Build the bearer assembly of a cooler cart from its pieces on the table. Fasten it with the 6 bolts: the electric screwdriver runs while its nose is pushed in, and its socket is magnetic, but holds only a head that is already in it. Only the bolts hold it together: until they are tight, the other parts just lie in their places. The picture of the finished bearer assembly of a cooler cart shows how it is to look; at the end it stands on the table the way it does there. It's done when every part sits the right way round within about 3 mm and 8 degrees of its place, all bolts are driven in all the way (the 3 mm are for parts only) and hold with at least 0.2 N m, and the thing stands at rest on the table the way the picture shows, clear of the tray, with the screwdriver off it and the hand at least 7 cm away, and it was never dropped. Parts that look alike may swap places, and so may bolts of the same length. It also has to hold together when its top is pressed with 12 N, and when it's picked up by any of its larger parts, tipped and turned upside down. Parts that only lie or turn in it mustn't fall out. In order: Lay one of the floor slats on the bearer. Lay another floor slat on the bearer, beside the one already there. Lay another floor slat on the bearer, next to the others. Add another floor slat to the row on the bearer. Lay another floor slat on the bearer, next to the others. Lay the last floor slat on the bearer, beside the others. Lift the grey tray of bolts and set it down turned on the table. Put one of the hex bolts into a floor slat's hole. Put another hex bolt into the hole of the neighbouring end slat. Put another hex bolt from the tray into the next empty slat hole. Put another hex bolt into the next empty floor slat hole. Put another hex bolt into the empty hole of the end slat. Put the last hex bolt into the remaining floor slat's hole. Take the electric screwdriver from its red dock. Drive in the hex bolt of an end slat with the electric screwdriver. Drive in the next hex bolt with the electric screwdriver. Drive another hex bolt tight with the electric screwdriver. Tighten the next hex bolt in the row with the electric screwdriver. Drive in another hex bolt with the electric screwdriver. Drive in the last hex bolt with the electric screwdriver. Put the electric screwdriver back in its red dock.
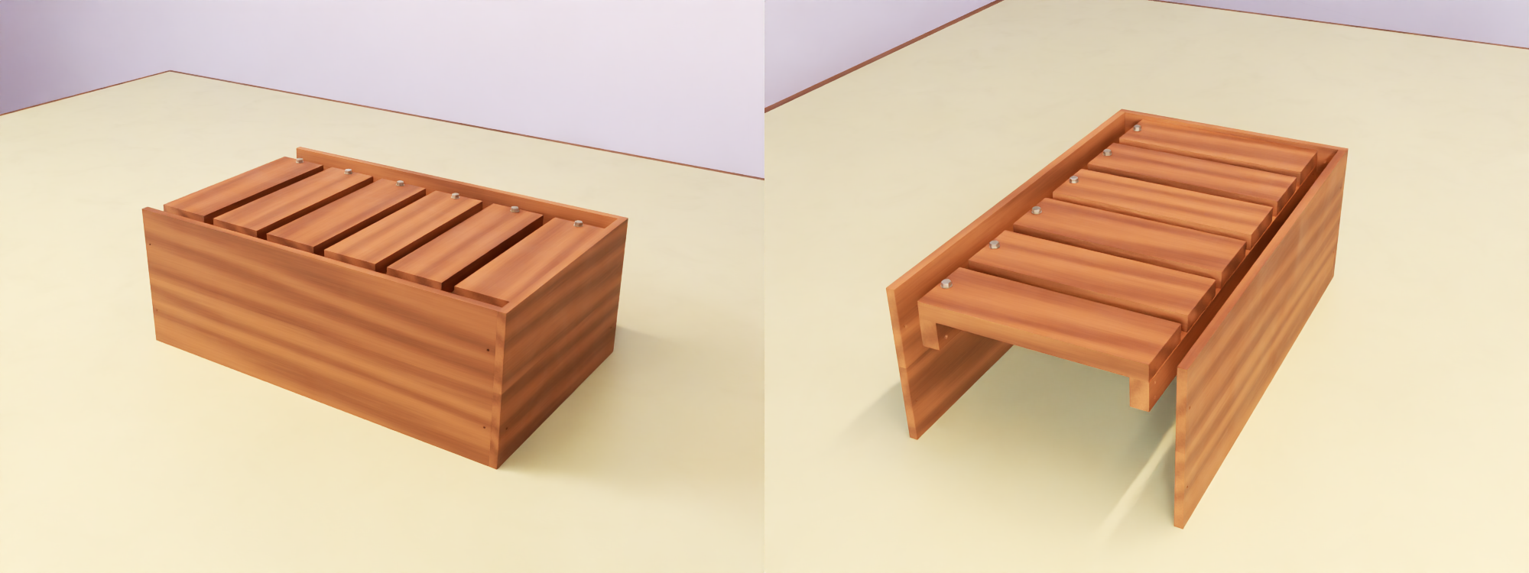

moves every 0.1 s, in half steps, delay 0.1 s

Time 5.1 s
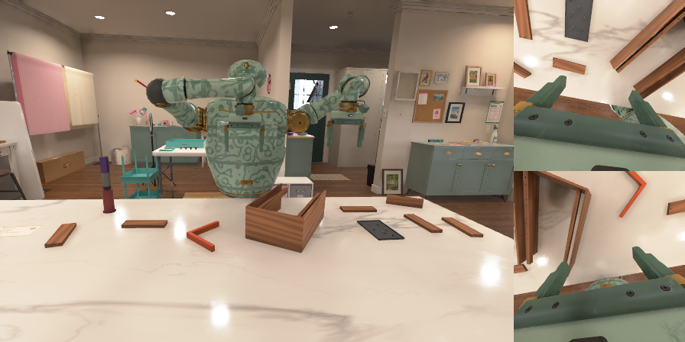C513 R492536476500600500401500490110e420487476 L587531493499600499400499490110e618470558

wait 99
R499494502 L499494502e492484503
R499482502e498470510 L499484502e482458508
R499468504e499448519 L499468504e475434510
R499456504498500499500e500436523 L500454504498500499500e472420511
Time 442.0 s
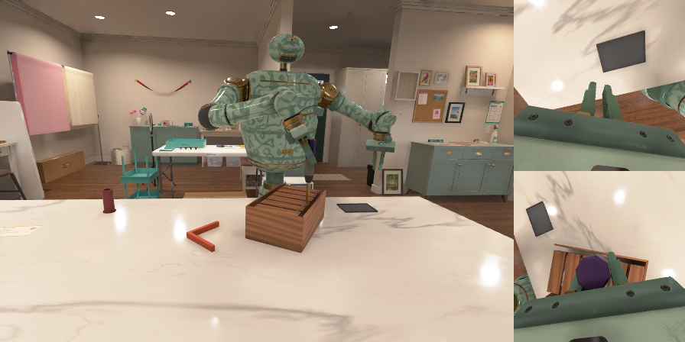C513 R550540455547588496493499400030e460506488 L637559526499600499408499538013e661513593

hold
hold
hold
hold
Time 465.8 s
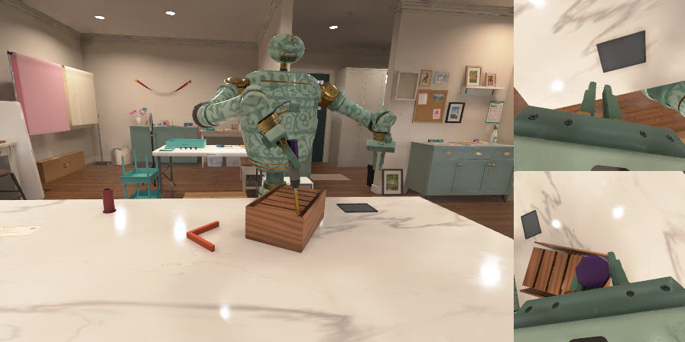C513 R536538431553584496493500400030e459503486 L637559526499600500408499538013e661513593

R516498502499500513500
R504498501
hold
hold
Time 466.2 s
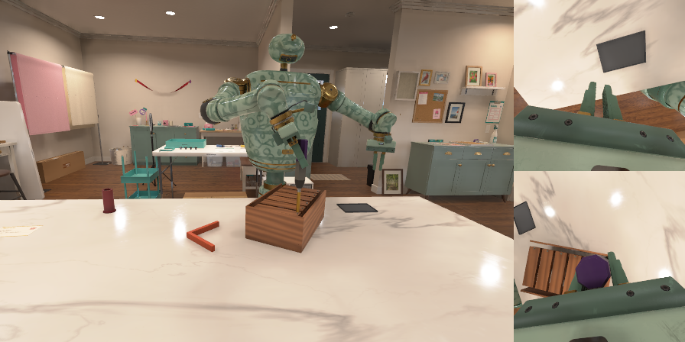C513 R539538431549587496493499400030e463501485 L637559526499600499408499538013e661513593

hold
hold
hold
R499500502
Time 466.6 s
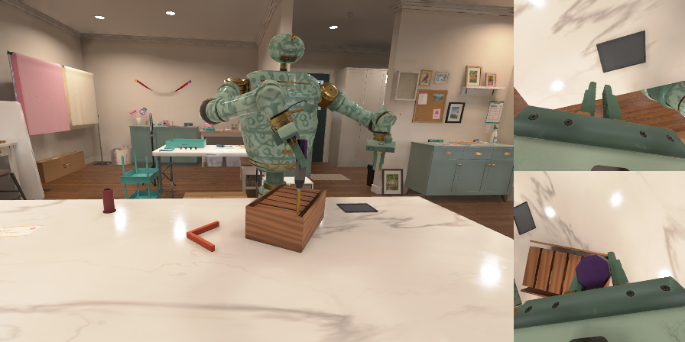C513 R539538431549587496493499400030e463501485 L637559526499600499408499538013e661513593

R499502502
R499504502
R500506500
R500508500502500501500
R499508502
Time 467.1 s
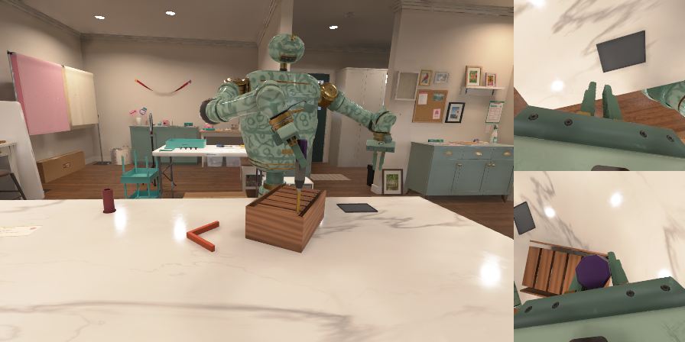C513 R539538431549587496493499400030e463501485 L637559526499600499408499538013e661513593

R499508502
R499508502
hold
R499508502
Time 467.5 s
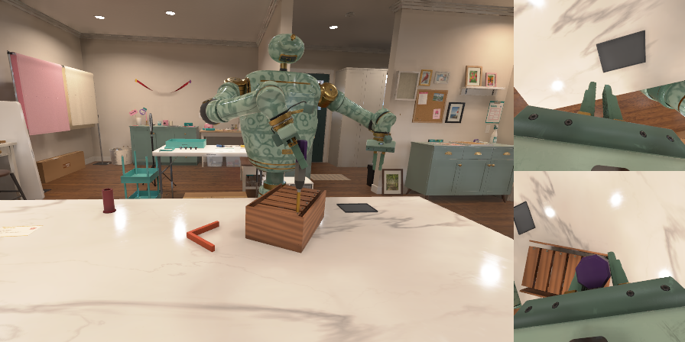C513 R539539432549587496493499400030e463501485 L637559526499600499408499538013e661513593

hold
R500508500
R498508499
hold
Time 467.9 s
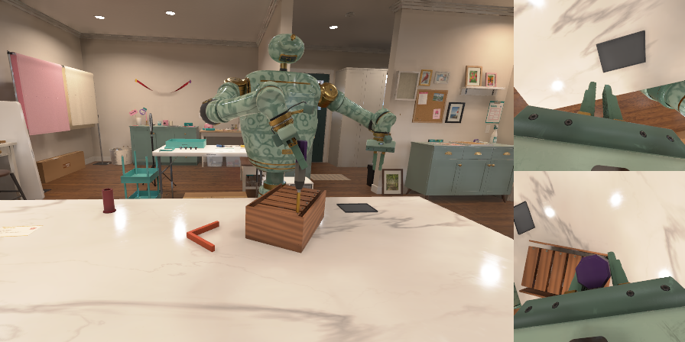C513 R539539431549587496493499400030e463502485 L637559526499600499408499538013e661513593

hold
R499508502
R499510502
hold
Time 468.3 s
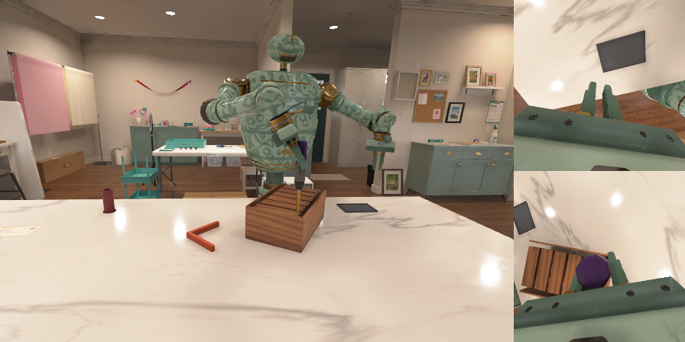C513 R539539432549587496493499400030e463502485 L637559526499600499408499538013e661513593

hold
hold
hold
R500508500
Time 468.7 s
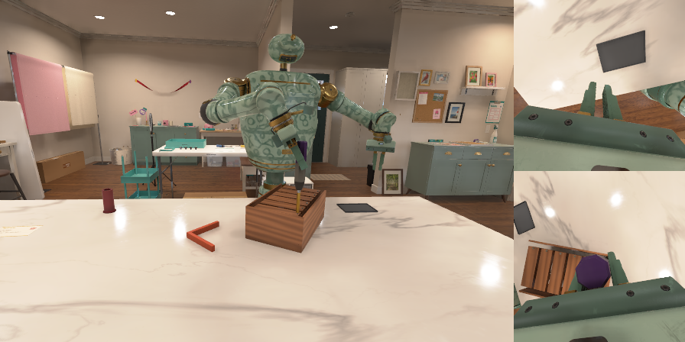C513 R539539432549587496493499400030e463502486 L637559526499600499408499538013e661513593

hold
hold
R499508502
hold
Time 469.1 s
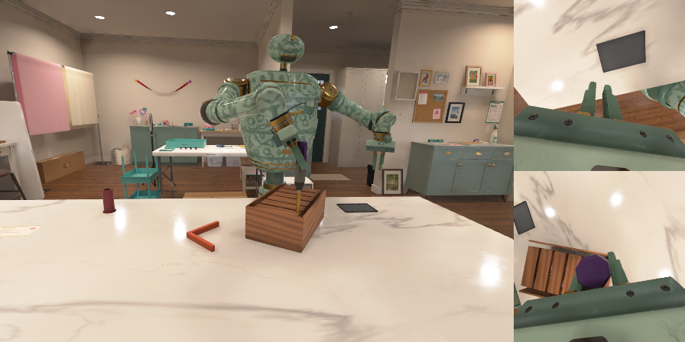C513 R539539431549587496493499400030e463502485 L637559526499600499408499538013e661513593

R499510502
hold
hold
hold
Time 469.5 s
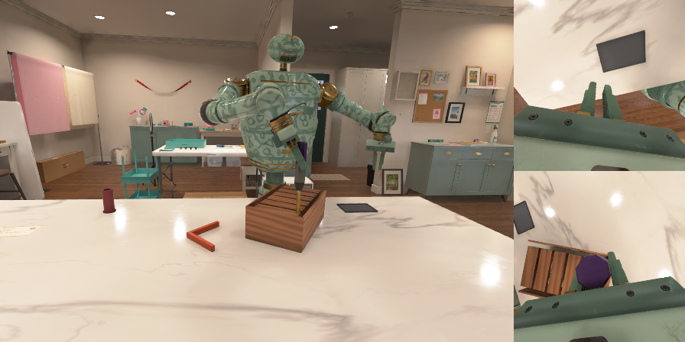C513 R539540432549587496493499400030e463502486 L637559526499600499408499538013e661513593

hold
R500510500
hold
hold
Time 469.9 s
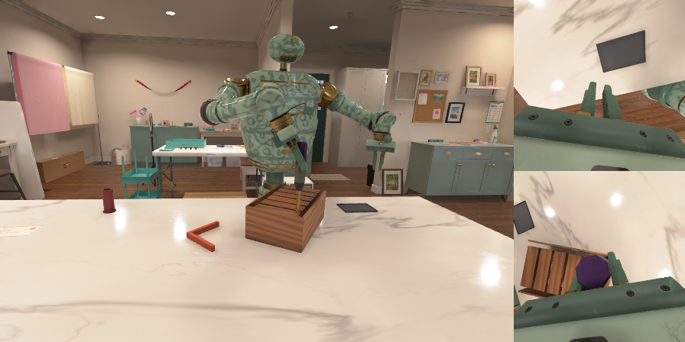C513 R539540431549587496493499400030e463502486 L637559526499600499408499538013e661513593

hold
hold
R499510502
hold
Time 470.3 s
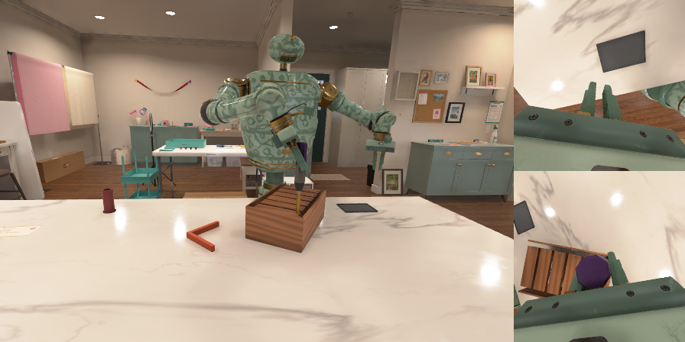C513 R539540431549587496493499400030e463502486 L637559526499600499408499538013e661513593

hold
hold
hold
hold
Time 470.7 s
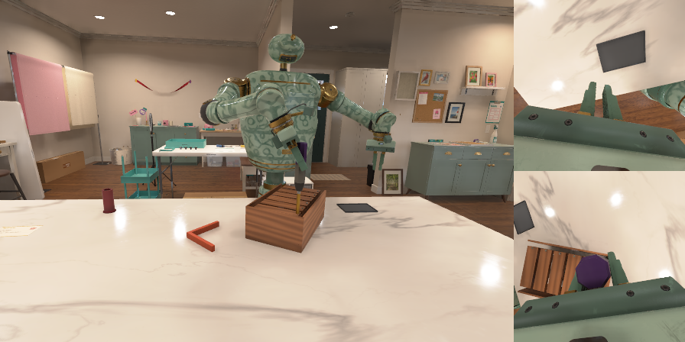C513 R539540432549587496493499400030e463502486 L637559526499600499408499538013e661513593

hold
hold
hold
hold
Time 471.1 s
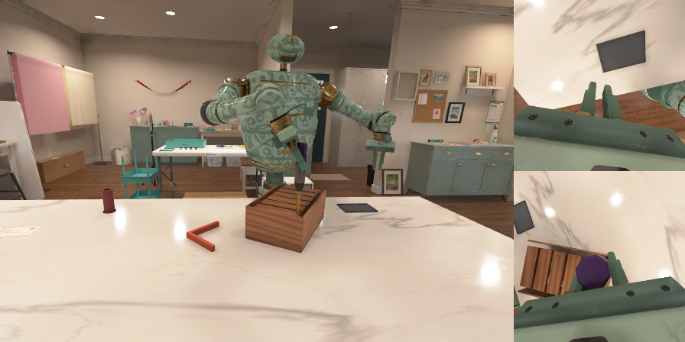C513 R539540432549587496493499400030e463502486 L637559526499600499408499538013e661513593

hold
hold
hold
hold
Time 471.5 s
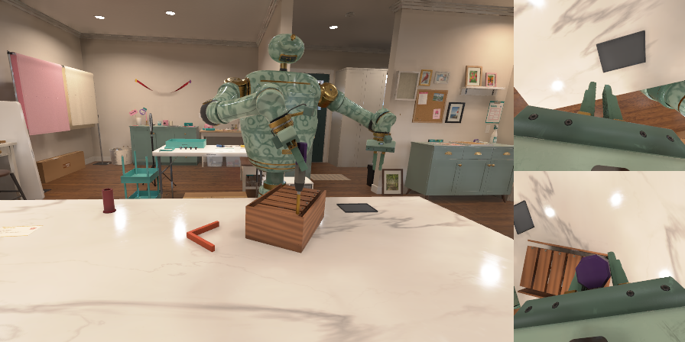C513 R539540432549587496494499400030e463502486 L637559526499600499408499538013e661513593

hold
hold
hold
hold
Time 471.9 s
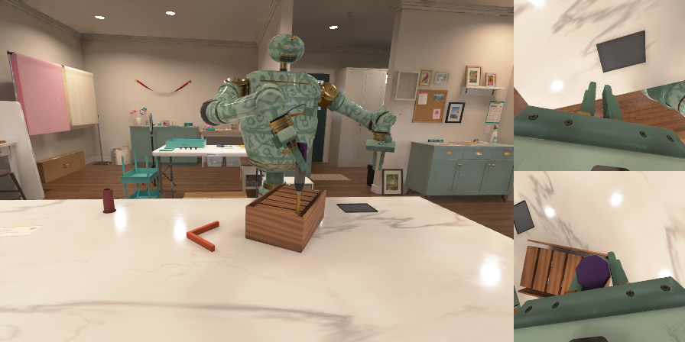C513 R539540432549587496493499400030e463502486 L637559526499600499408499538013e661513593

hold
R498504499
R498500499
R491500501500500496500
R482500502499500487500
R474502501499500480500
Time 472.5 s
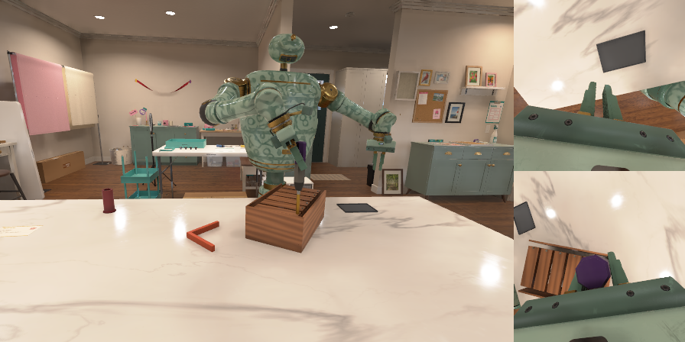C513 R536540432555584496493499400030e460503487 L637559526499600499408499538013e661513593

R471502502499500480500
R473504503498500482500
R473506503498500482500
R473506503498500482500
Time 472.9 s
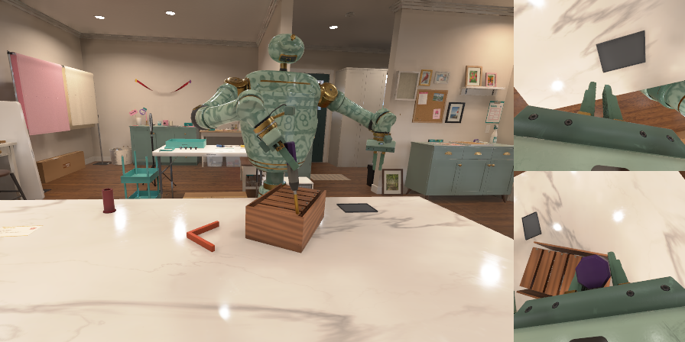C513 R531540432566575495493499400030e451508491 L637559526498600499408499538013e661513593

R473506503501500481500
R473508503501500481500
R475510503498500482500
R482504502500500489500
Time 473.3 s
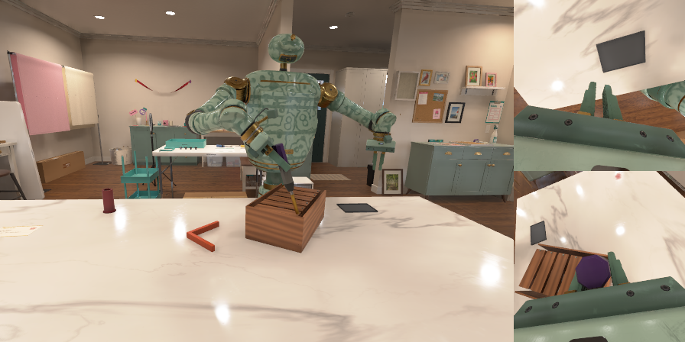C513 R526541432577564494493499400030e445513496 L637559526499600499408499538013e661513593

R493498502501500496500
R499494502
R499488502
R499480502
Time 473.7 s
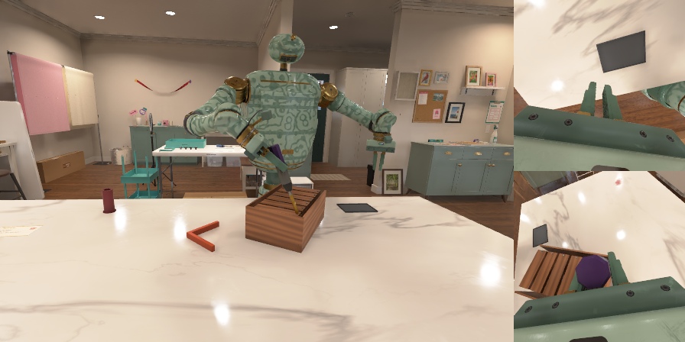C513 R525540432577563494493500400030e445513496 L637559525499600499408499538013e661513593

R499474502499500502500
R504466500499500504500
R511458500500500506500
R512460502501500509500
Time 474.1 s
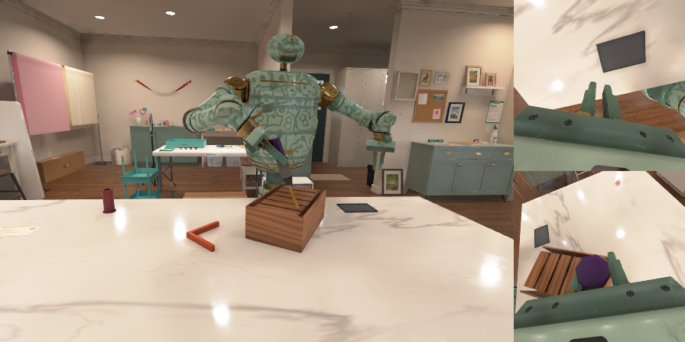C513 R526533432575566494493499400030e445509494 L637559526499600499408499538013e661513593

R508468501502500507500
R504480501
R500490500500500500500
hold
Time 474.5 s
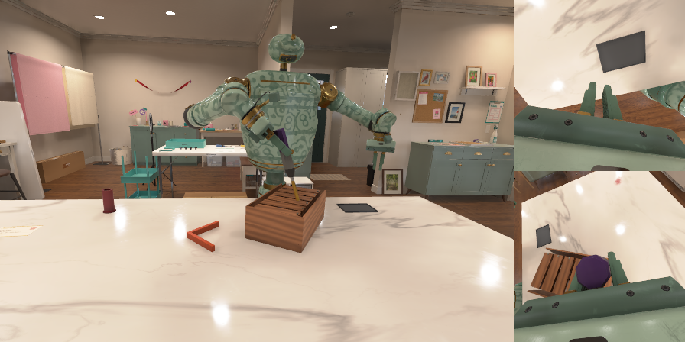C513 R527530432573568495493500400030e446506492 L637559526499600499408499538013e661513593

hold
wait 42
R497494503
R490488505501504503500
R477478508505508504500
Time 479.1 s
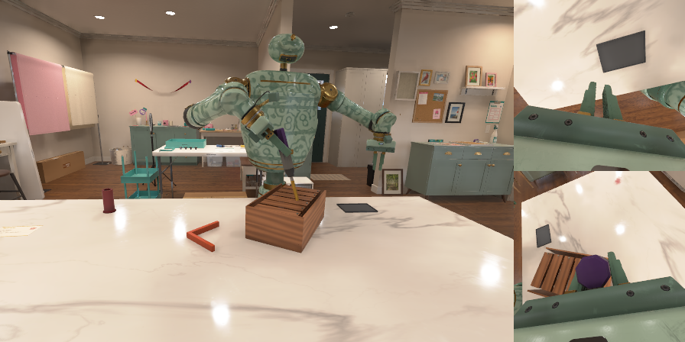C513 R526529432572569494491500400030e445506493 L637559525499600499408499538013e661513593

R465464514509510505500
R450452517510514506500
R436442520513520510500
R424436524515524512500 L499498502500500500540
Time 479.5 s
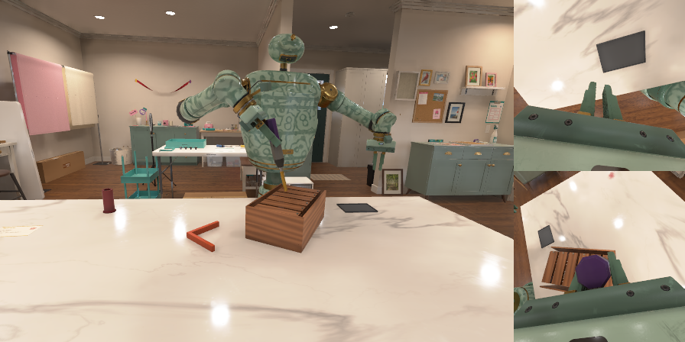C513 R516520436568573492480507402030e436499495 L637559525499600499408499538013e661513593

R418434528516526513500 L499498502500500500540
R416438530518528514500 L499500502500500500540
R418442530519528512500 L500500500500500500527
R415446531517530511500
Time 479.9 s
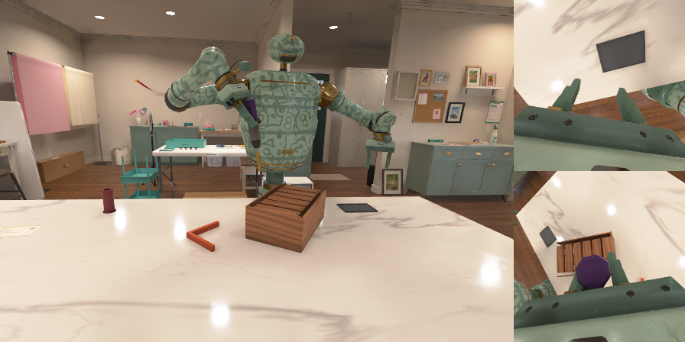C513 R499507442558580488460516410030e425488500 L637560526498600500408499538080e661513593

R408452533516532513500
R403462533516534515500
R403474535514536514500
R401484535514538514500 L501500503
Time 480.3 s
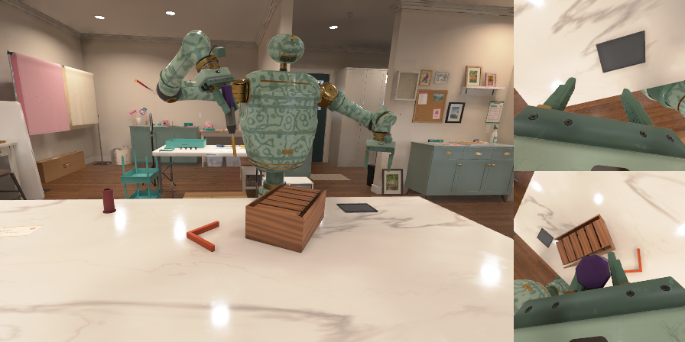C513 R477499449545588484434520427030e414480510 L637559525498600500408499538080e661513593

R398490536514538514500
R396496537514540514500
R396498537512540513500
R396498537510542513500
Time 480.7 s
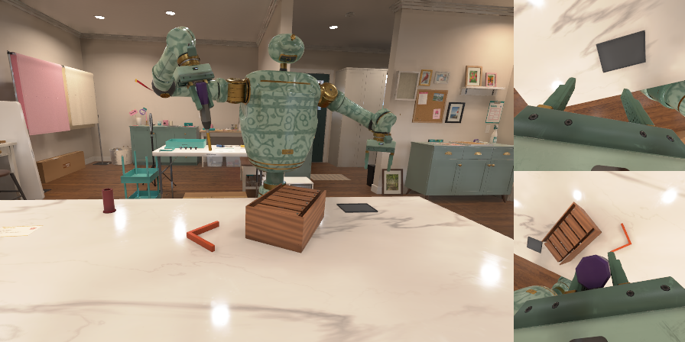C513 R458499456533593481416519448030e406476524 L637560526498600500408499538080e661513593

R396498537508542512500 L500498500
R395498539508542514500
R396498537506542513500
R394498536504542512500
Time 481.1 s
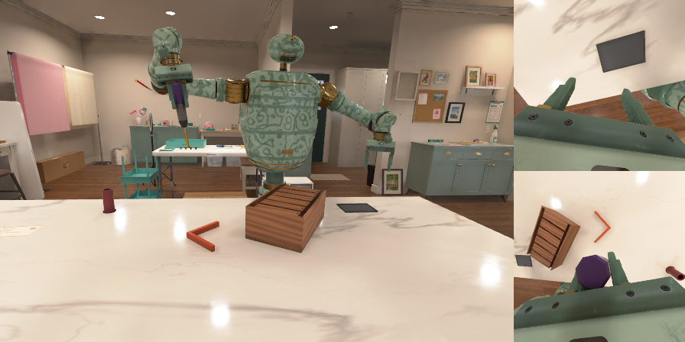C513 R436499463518596478403513477030e400472538 L637559526498600500408499538080e661513593

R394498536502542511500 L499500502
R393498538502544511500
R395498539500544511500e494488560
R396500537498542512500
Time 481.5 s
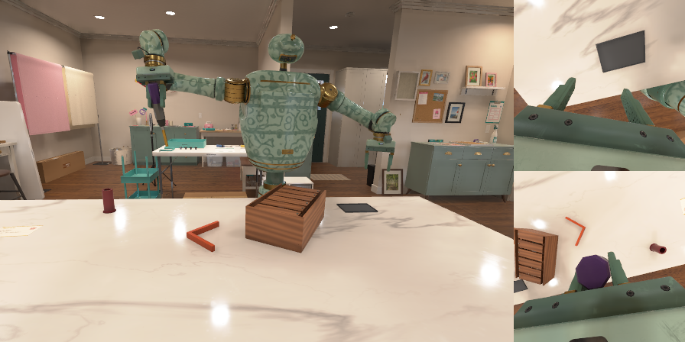C513 R413499471502597475401505509030e398468552 L637559526498600500408499538080e661513593

R399506538496542511500
R402514537496540509500e499498551
R402524537495540509500
R405534534492538510500
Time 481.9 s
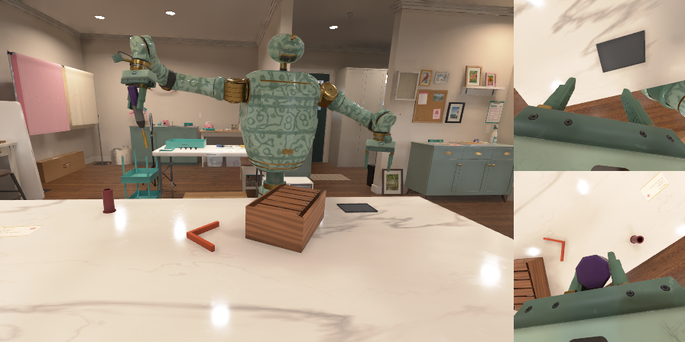C513 R392502478488596473408499538030e398467563 L637559526498600500408499538080e660512593

R410546534492536510500
R415552531493534508500e502520533
R418558530491532507500
R423564528490532509500 L500500500
